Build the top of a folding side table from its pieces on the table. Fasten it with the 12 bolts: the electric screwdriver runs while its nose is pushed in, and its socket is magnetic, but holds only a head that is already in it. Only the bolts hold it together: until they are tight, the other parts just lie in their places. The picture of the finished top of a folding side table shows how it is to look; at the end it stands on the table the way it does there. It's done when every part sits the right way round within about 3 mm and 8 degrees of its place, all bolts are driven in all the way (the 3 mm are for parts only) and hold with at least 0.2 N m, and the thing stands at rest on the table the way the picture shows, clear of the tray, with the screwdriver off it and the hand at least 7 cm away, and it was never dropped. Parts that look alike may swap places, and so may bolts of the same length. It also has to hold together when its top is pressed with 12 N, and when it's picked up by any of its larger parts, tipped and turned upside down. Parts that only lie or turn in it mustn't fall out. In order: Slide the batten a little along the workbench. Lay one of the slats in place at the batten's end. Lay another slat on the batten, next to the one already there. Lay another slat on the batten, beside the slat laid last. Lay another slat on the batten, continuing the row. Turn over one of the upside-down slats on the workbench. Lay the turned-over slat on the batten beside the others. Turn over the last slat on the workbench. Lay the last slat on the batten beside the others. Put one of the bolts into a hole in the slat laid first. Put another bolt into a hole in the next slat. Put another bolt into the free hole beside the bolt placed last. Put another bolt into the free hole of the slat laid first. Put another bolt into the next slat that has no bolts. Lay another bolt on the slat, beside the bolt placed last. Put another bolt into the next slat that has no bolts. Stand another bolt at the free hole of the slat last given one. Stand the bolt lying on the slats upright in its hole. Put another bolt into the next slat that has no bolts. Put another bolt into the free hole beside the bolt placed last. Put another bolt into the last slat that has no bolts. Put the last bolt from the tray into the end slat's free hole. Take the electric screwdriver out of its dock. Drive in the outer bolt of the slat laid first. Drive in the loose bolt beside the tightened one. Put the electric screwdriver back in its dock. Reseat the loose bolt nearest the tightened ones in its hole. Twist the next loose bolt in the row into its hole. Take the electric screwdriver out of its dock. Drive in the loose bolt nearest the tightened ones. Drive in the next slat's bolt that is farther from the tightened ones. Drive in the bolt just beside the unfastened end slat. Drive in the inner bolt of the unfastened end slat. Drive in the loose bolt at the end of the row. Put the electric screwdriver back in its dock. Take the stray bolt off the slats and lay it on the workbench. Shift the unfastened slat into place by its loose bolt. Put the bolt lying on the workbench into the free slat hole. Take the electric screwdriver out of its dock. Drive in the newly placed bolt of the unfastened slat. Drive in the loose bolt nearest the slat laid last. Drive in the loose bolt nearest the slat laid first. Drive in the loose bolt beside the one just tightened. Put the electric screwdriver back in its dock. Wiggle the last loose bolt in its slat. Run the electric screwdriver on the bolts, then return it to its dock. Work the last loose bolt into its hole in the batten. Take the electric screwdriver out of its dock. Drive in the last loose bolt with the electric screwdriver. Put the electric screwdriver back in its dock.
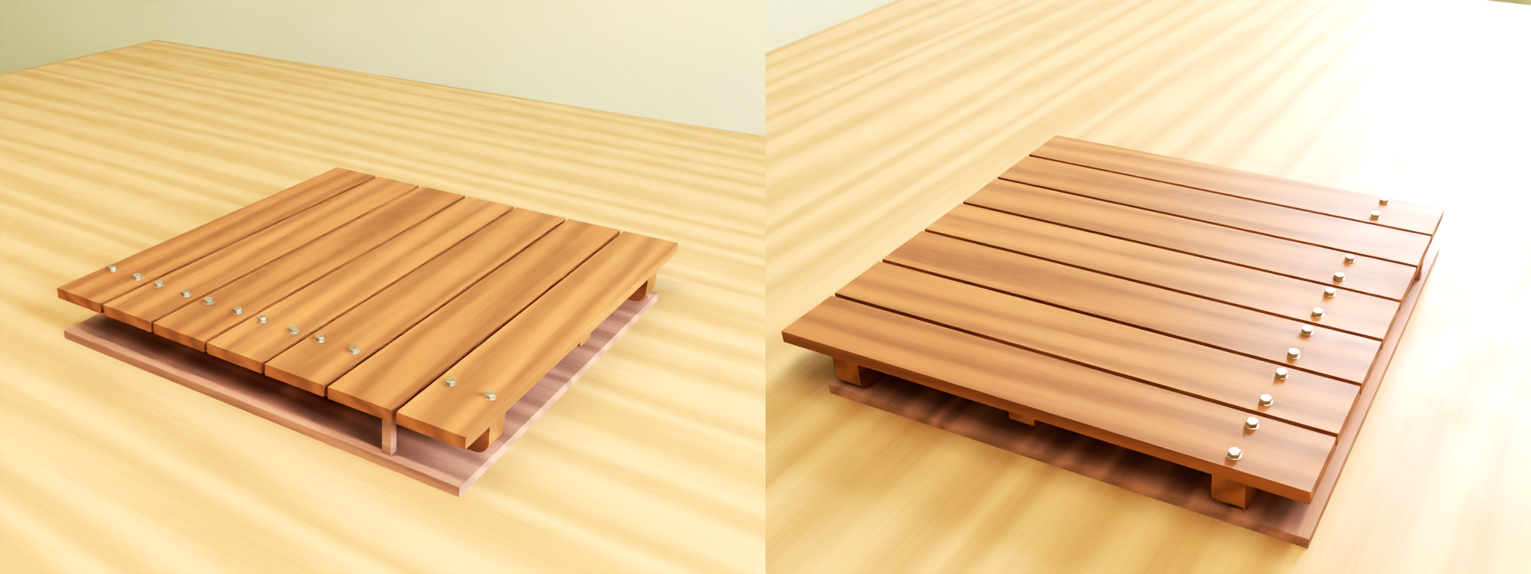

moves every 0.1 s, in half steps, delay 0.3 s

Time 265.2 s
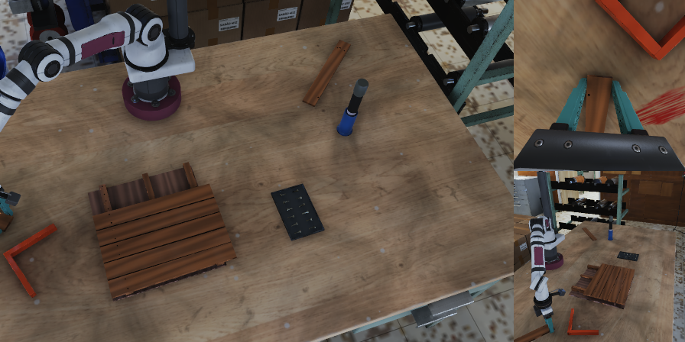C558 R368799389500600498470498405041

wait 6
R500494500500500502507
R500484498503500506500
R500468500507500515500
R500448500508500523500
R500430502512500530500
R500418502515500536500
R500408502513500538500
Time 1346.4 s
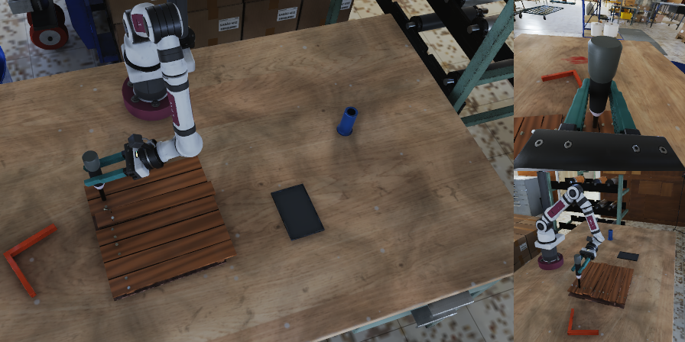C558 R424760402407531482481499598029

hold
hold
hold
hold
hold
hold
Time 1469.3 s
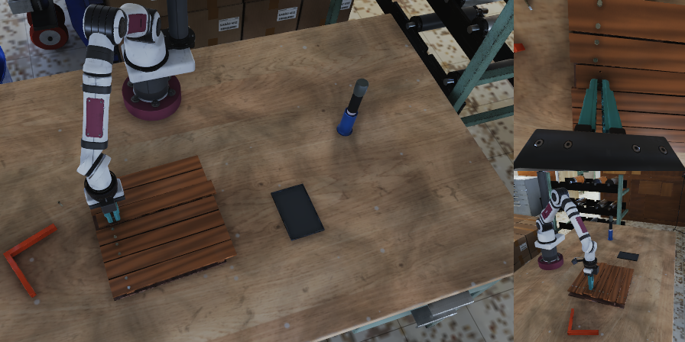C558 R438789388502600501593498536006

hold
hold
hold
hold
hold
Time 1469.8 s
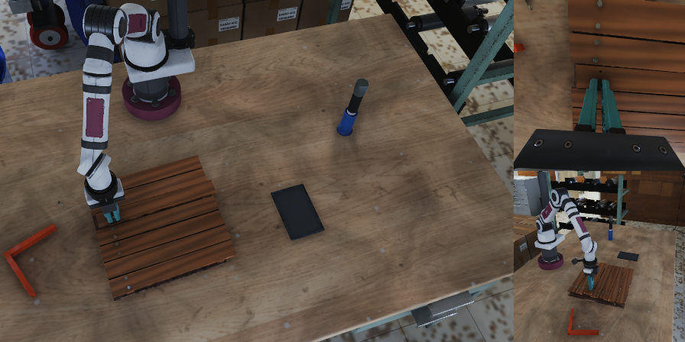C558 R438789388502600501593498536006

R500498500
R500496500
hold
hold
hold
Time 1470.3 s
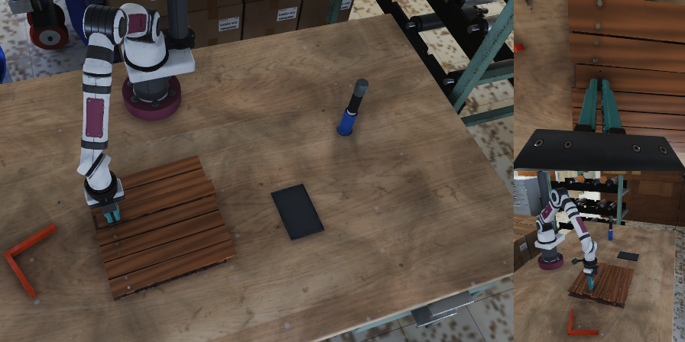C558 R438789388502600501593498536006

hold
hold
hold
hold
hold
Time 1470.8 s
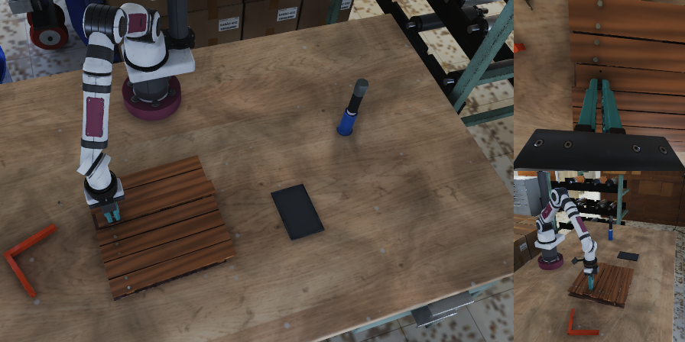C558 R438789388502600501593498536006

hold
hold
hold
hold
hold
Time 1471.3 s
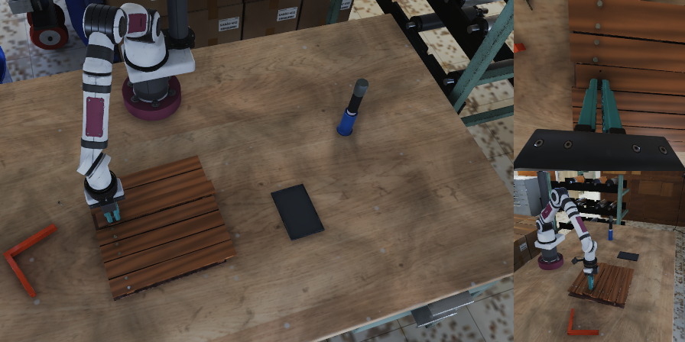C558 R438789388502600501593498536006

hold
hold
hold
hold
hold
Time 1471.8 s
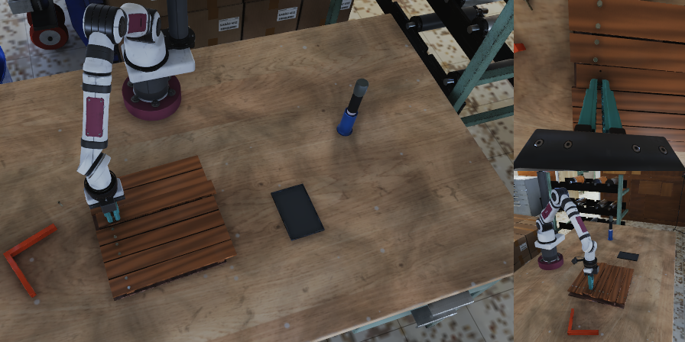C558 R438789388502600501593498536006

hold
hold
hold
hold
hold
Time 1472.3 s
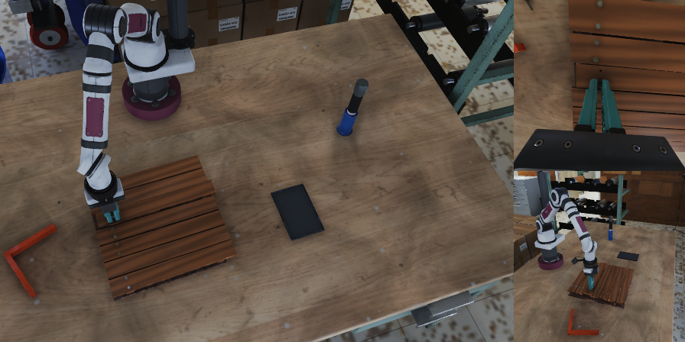C558 R438789388502600501593498536007

hold
hold
hold
hold
hold
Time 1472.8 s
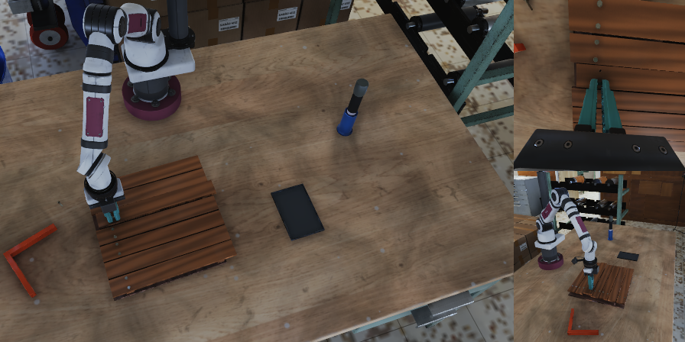C558 R438789388502600501593498536006

hold
hold
hold
hold
hold
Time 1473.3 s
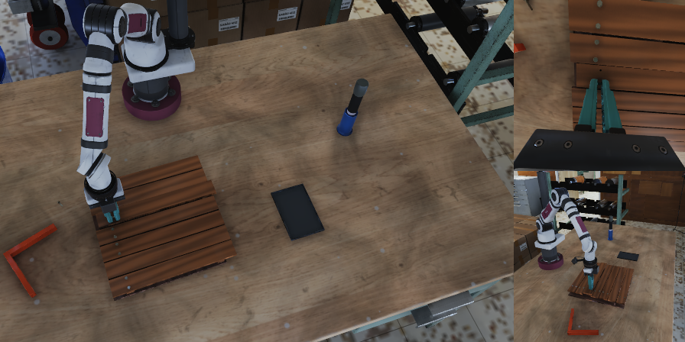C558 R438789388502600501593498536006

hold
hold
hold
hold
hold
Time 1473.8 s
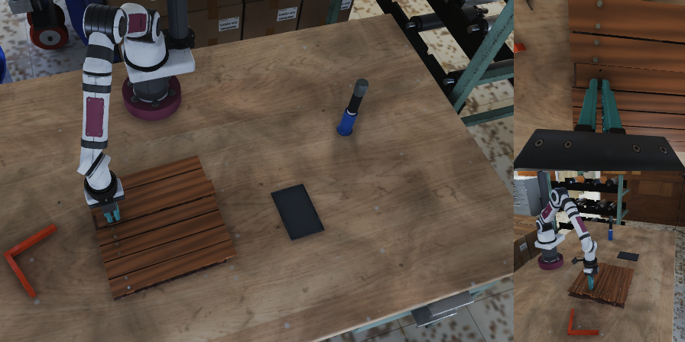C558 R438789388502600501593498536006

hold
hold
hold
hold
hold
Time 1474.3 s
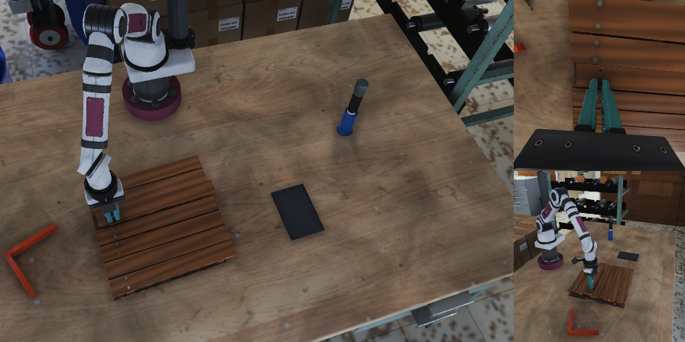C558 R438789388502600501593498536006

R500502500498500500500
R500502500496500499500
R500502500493500497500
R500502500493500497500
R500502500491500497500
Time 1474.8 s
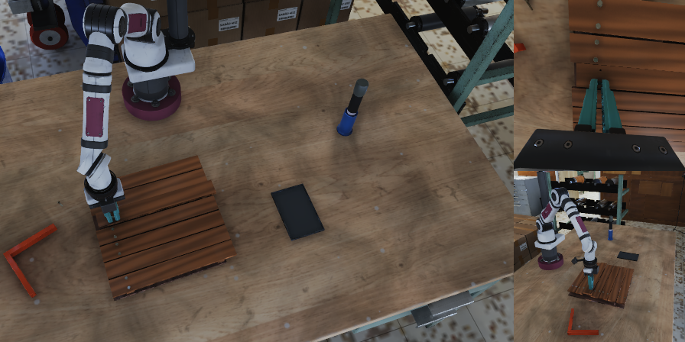C558 R438789388502600500593498536006

R500502500491500497500
R500504500493500497500
hold
R500504500498500498500
R500502500
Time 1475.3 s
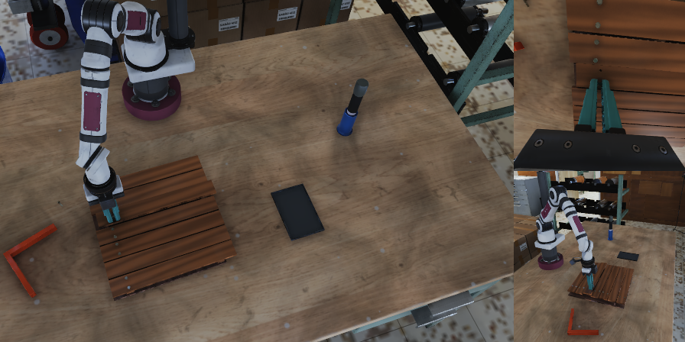C558 R438789388505600493593498536006

hold
hold
hold
hold
hold
